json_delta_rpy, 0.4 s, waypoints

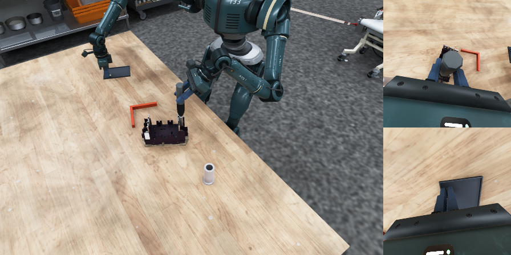R 451 -503 779, 1 1 -100, -61 -79 -1, 5. L 552 97 1003, 56 -48 -67, -65 -76 0, 29. Base. Camera 1113 580 1654, -53 -40 -75, -60 80 0

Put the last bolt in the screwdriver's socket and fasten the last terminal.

{"right": {"position": {"x": -1.2, "y": -1.2, "z": -2.1}, "rotation": {"roll": -0.2, "pitch": 0.3, "yaw": 0.0}, "grip": 0.00}, "left": {"position": {"x": 0.8, "y": -0.1, "z": -7.4}, "rotation": {"roll": 0.3, "pitch": 0.3, "yaw": 0.0}, "grip": 0.00}}
